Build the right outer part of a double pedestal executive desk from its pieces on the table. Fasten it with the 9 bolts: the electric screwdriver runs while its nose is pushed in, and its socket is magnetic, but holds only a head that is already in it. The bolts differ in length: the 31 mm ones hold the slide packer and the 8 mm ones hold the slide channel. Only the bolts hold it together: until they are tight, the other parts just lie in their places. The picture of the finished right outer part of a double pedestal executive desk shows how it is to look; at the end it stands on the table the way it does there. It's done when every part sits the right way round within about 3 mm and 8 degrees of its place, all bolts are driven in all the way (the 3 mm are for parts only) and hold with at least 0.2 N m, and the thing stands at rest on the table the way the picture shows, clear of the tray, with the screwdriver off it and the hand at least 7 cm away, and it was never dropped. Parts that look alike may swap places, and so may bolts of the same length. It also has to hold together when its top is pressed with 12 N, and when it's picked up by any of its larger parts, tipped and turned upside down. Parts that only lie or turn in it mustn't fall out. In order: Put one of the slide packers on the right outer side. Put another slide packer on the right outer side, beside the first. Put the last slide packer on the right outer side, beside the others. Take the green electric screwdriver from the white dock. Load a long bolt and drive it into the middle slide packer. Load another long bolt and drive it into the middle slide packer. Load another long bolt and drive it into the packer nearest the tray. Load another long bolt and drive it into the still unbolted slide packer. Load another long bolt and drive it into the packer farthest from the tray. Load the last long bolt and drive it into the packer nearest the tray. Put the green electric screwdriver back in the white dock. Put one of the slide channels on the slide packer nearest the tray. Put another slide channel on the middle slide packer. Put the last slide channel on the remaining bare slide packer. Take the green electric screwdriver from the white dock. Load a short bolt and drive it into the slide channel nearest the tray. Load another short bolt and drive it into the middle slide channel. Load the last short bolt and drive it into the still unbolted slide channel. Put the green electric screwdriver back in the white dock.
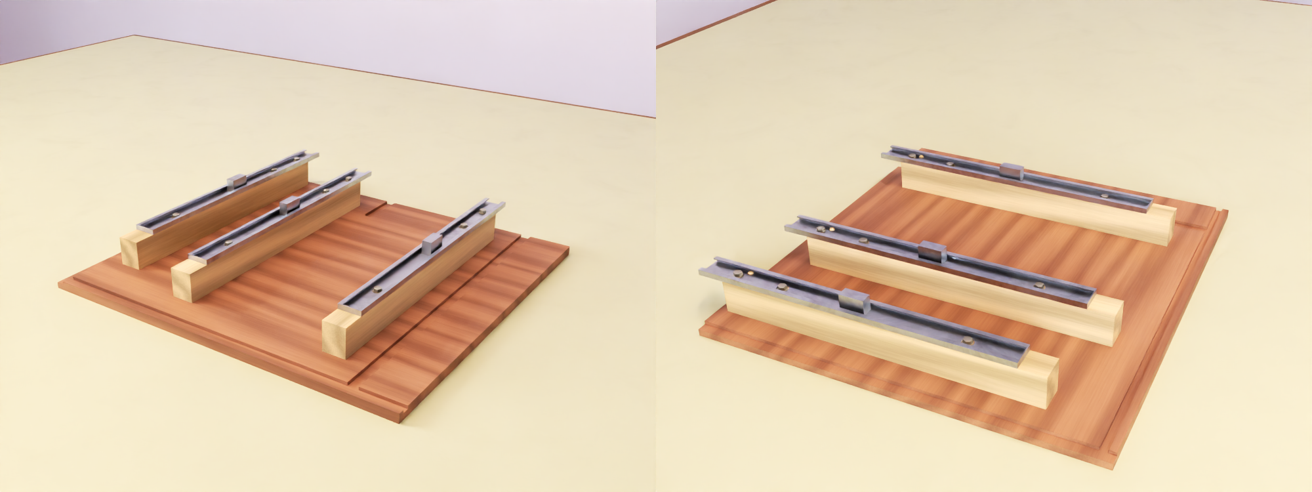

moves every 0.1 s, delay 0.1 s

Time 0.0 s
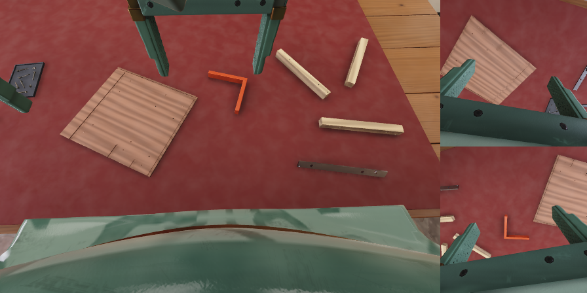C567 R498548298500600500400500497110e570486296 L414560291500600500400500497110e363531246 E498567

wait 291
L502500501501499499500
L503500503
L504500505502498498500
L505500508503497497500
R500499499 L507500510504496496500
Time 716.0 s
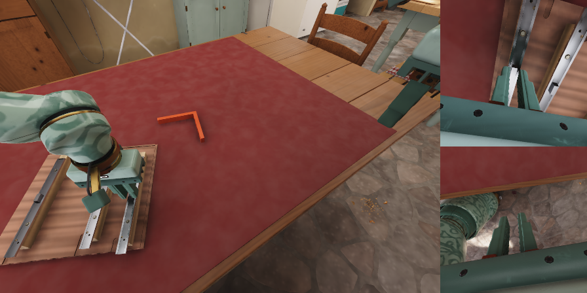C550 R565550304500600499580501560014e626522274 L449599298500600500401500490013e388517272 E492550

R477500497500502500500 L498469499500497500500
R466498497500502500500 L496466499500492500500
R454497496500503500500 L494469498500486500500
R447497495500504500500 L491476496500480500500
R445498495500504501500 L489482495500474500500
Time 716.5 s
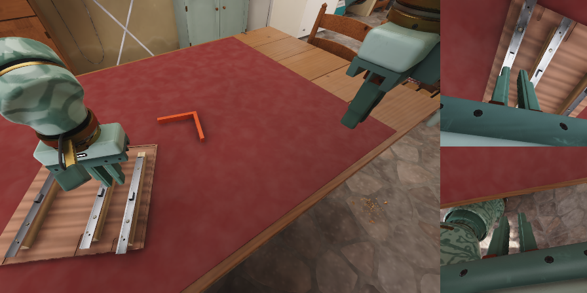C550 R548550303500600499582500557014e616519285 L448583298500600500403500474013e386509266 E492550

R444497495500504501540 L488485494500471500500
R444497496500504501540 L488486494500470500500
R444497495501504501526 L488487494499470500500
R443497495501504501500 L488486494499469500500e492496485
R445498496500503501500 L487486494500470500500
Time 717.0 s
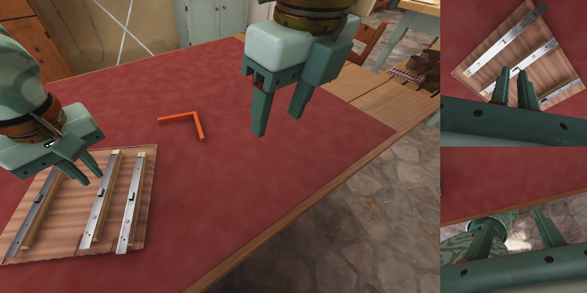C550 R518548301500600500586500551060e590516302 L441576295500600500431500428013e381508258 E492550

R447499496500503501500 L487486494500470500500
R447498496501504500500 L488487494500471500500
R446497496501504500500 L489487495500472500500
R449498496500503501500 L488487495500472500500
R454499497500503501500 L487486494500471500500
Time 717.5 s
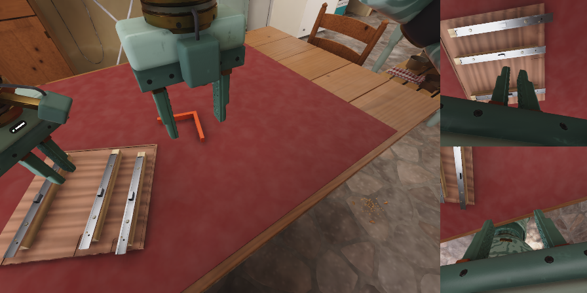C550 R489547299501600500589499545060e561512307 L434568292500600500479500402013e376507250 E492550

R465499497501503501500 L487486494500471500500
R477499498 L488486494500470501500
R487499500 L488486494499470501500
L487486495499470500500
R499499500 L487486495500470500500
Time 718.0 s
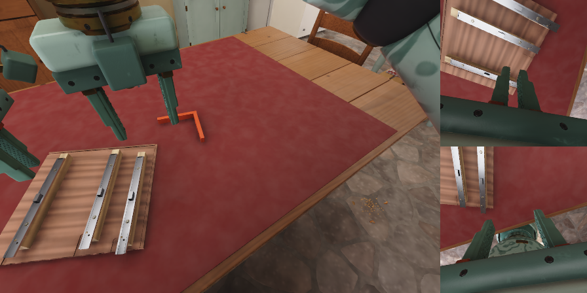C550 R475547298501600500591500542060e545510305 L427561289500600499534499406013e373508243 E492550

L488486494500470500500e494507492
Re499504501 L489486494500470500500
L488487494500471501500
L488488494499472501500
L490488495500475500500e497505494
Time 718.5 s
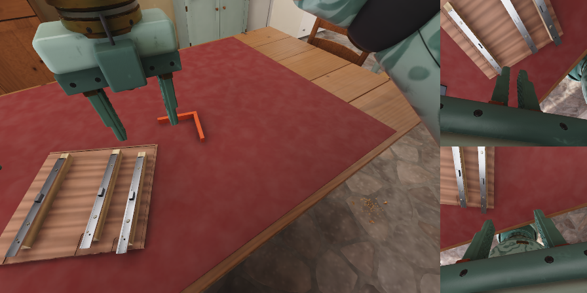C550 R475547298500600500591500542060e544512305 L421554286500600500579499439013e370512237 E492550

L492490495500480500500
R500500499 L495494497500487501500
L498497499500494501500
L499499499500498500500
L500499499
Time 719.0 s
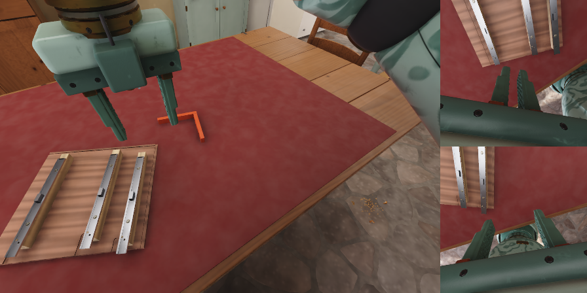C550 R475548298500600500591500542060e544512305 L417551285500600500592500462013e368513235 E492550

hold
hold
hold
hold
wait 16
B499505504
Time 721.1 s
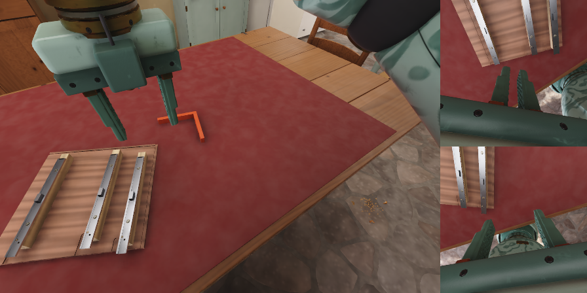C550 R475548298500600500591500542060e544512305 L417551285501600500592499462013e368513235 E492550

B497513510
B496522516
B494529522
B493536527
B492541532
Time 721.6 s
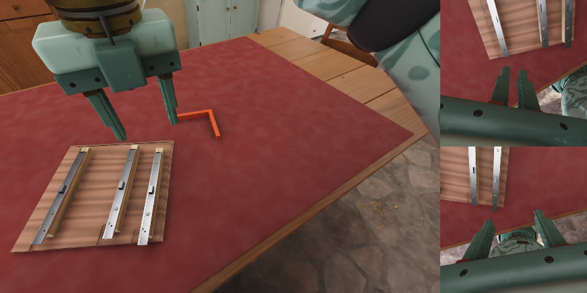C550 R475548298500600500591500542060e544512305 L417551285500600500592499462013e368513235 E492550

B490546535
B489549537
B489550538
B489550538
B490547536
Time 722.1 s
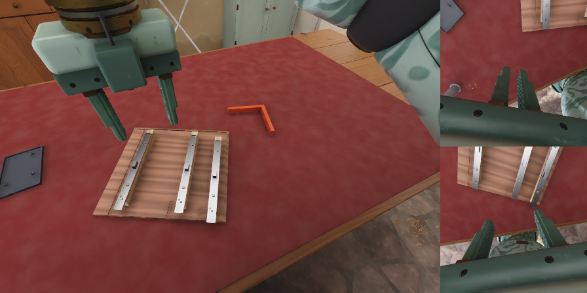C550 R475548298500600500591500542060e540512305 L417551285501600500592499462013e365513232 E492550

B491544534
B492539529
B493533524
B495525519
B497516513
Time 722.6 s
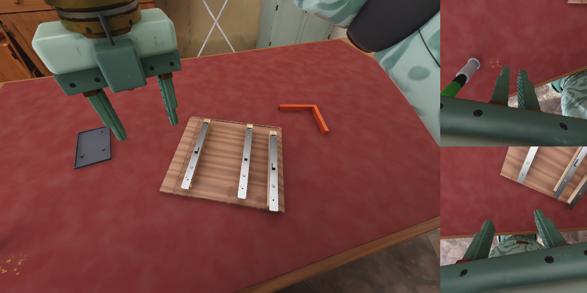C550 R475548298500600500591500542060e545512305 L418551285501600500592499462013e369514235 E492550

B499508506
B500506505
B502513510
B503524518
B504535527
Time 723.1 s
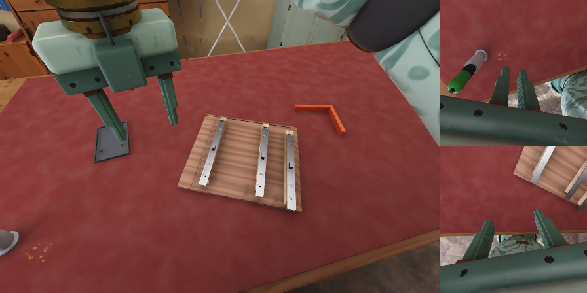C550 R475548298500600500591500542060e543512305 L417550285500600500592500462013e367513235 E492550

B505543533
B506549538
B506555542
B506558544
B506557544
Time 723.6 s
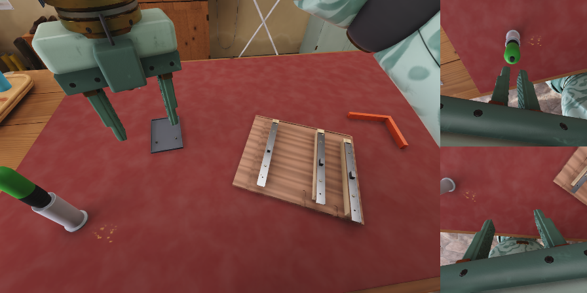C550 R475548298500600500591500542060e544512305 L417550285500600500592500462013e368513235 E492550

B506556543
B506549538
B505544533
B504534526
B503524518
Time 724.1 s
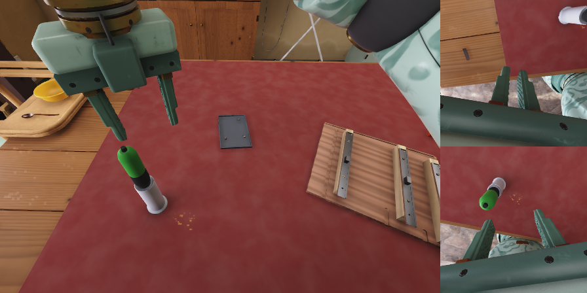C550 R475548298500600500591500542060e541512306 L418551285501600500592499462013e366514233 E492550

B502513510
hold
hold
hold
hold
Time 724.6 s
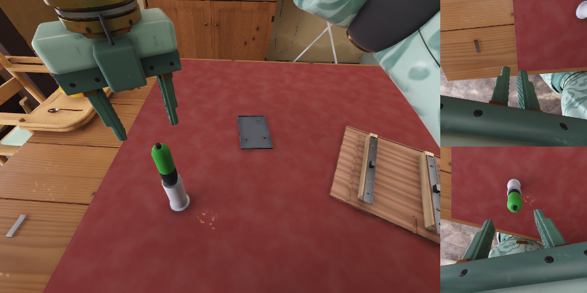C550 R475548298500600500591500542060e544512305 L417551285501600500592499462013e368514235 E492550

hold
hold
hold
hold
hold
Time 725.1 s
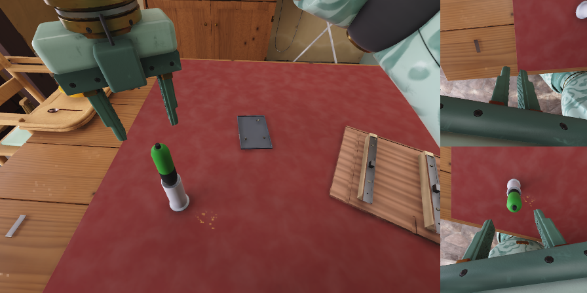C550 R475548298500600500591500542060e544512305 L417551285501600500592499462013e368513235 E492550

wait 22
R500502499
R501505500
R501513500500499500500
R501521501
R500529501
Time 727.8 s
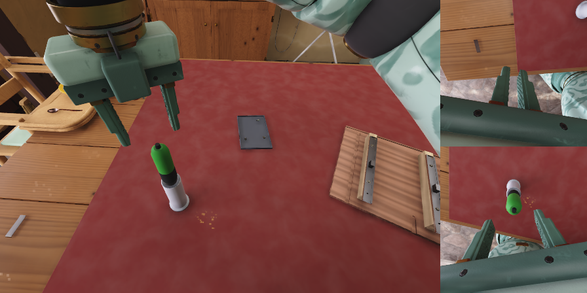C550 R475552298500600500590500543060e545514306 L417551285501600500592499462013e368514235 E492550

R500535500500499500500
R500538499
R501537499
R501531499
R500525499
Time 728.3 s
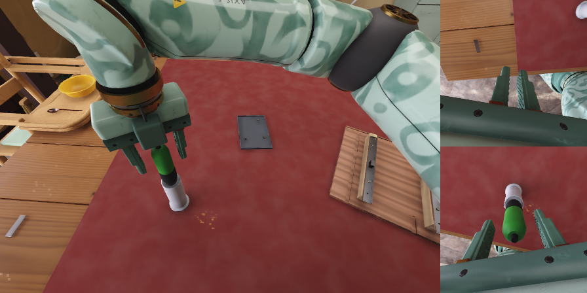C550 R475571298500600500590500544060e546526309 L417551285501600500592499462013e368514235 E492550

R499516499
R500509499
R500504500
hold
hold
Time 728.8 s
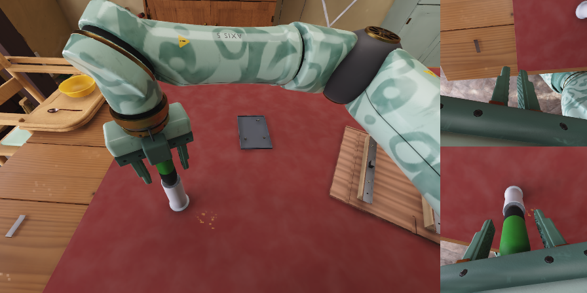C550 R475577298500600500590500544060e546532310 L417551285501600500592499462013e368514235 E492550

R500499499500500500460
R500499499500500500460
R501499499500500500460
R500499499500500501490
R500499499500500500490
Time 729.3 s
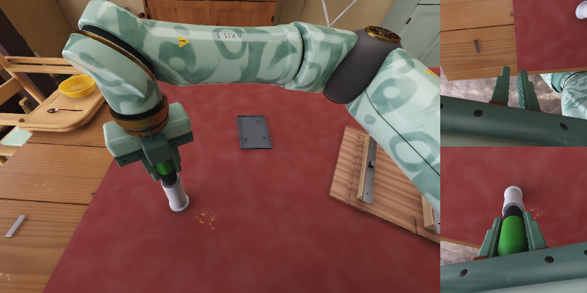C550 R475577298500600500590500544030e546532310 L417551285501600500592499462013e368514235 E492550

R500497499500500500490
R500493499
R500484500e500494499
R500472500
R500463500
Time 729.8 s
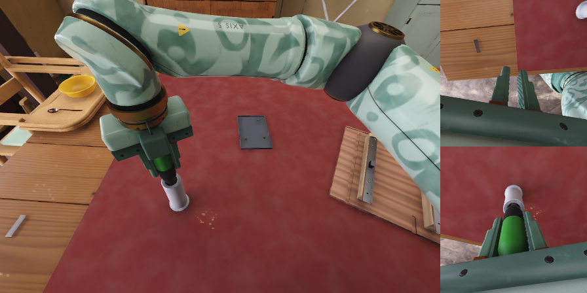C550 R475573299500600500590500544030e546531310 L417551285501600500592499462013e368514235 E492550

R500458499
R500456499
R500455499
R500462499
R501474499
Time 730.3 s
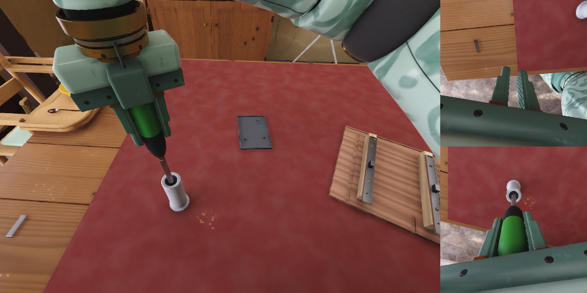C550 R475551299500600500590500544030e545515307 L417551285501600500592499462013e368514235 E492550

R501486500
R501494500
R500498500
hold
hold
hold
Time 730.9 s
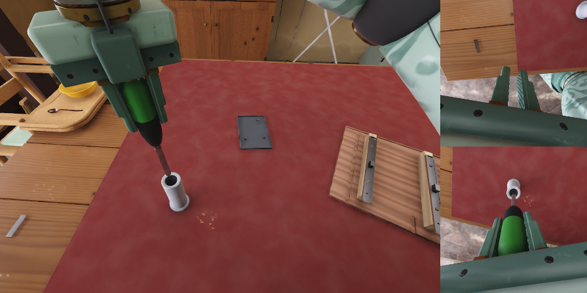C550 R475546299500600500590500544030e545510305 L417551285501600500592499462013e368514235 E492550

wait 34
R501499499 L500500500
R506498500 L501503504500501500500
R512497500500499500500 L503507511500504500500
R524497502 L504514524500507500500
R535497502500498500500e533504506 L505522536500510500540
R544497503500497500500 L506528544500512500540
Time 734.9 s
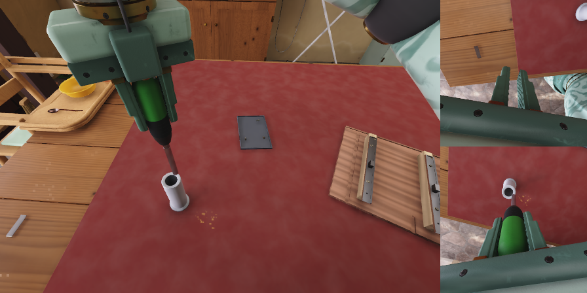C550 R481545299500600500589500545030e550510306 L418554290501600499590499457013e370513239 E492550

R548496503499497500500 L507531548501514500540
R551494502499497500500 L507531548502514500540
R554493503500496499500 L506531546501514500540
R556494504500496499500 L506531548501514500527
R556495505500497499500 L507532550501514500500
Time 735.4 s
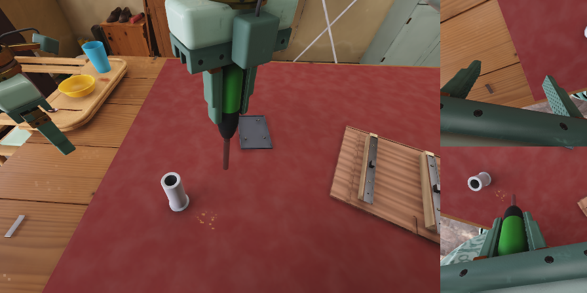C550 R506543301499600500587501550030e575511305 L421570315500600498577499436094e377515258 E492550

R556496504499497499500 L506529546501513500500
R555496502500496500500 L504525540502511500500
R555496501500496500500 L502517529502508500500
R554495502500497499500 L502510518502505500500
R552495502500497499500 L501504509
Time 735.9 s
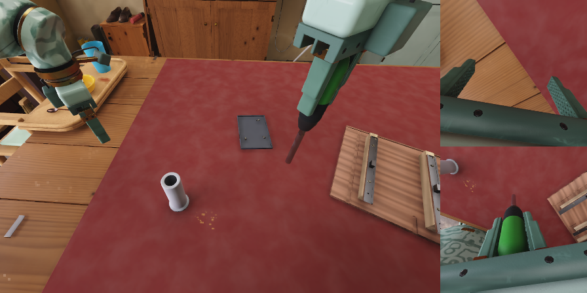C550 R536542303499600500583501556030e603512293 L424584337500600499562499421110e389521274 E492550

R551496502500497499500
R547497501500497500500
R541497501500497500500
R530498501
R517498501
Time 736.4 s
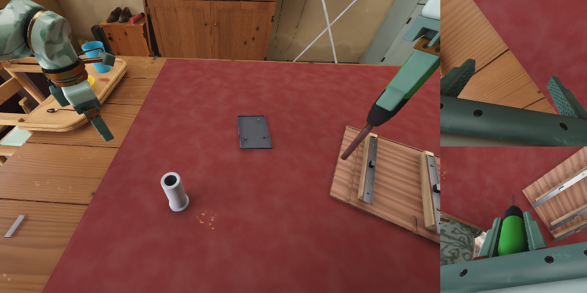C550 R562540304499600500580501560030e622515276 L424586339500600500560500420110e390522276 E492550

R507498500
hold
hold
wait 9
B500500497
B500499488
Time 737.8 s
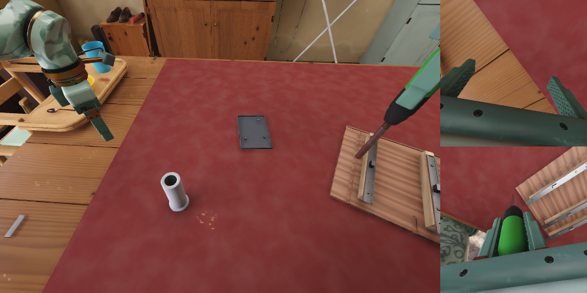C550 R566540304499600500580501560030e624515273 L424586339500600500560500420110e390522276 E492550

B501497475
B501495462
L502499500 B501493450
B501492441
B501491433
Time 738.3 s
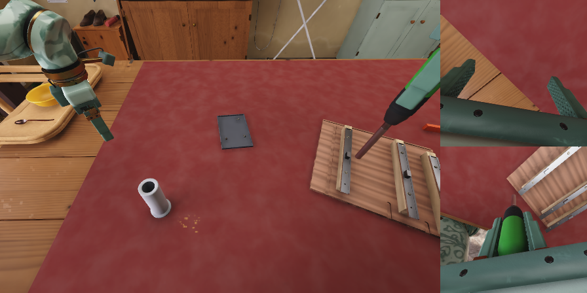C550 R566540304500600500580501560030e625515273 L424586339500600500560500420110e391522276 E492550

B501490427
R501499499 B501490424
B501490424
B501490425
B501491431
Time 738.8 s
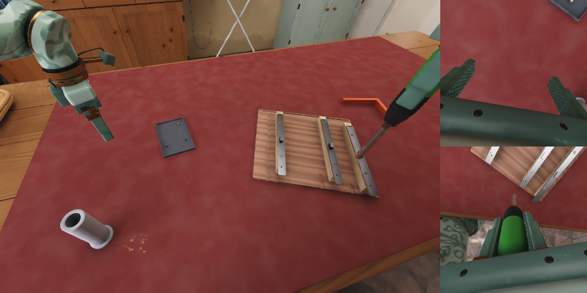C550 R566540304499600500580501560030e625515273 L424586339500600500560500420110e391522276 E492550

B501492438
B501493446
B501494459
B500496470
B500498484
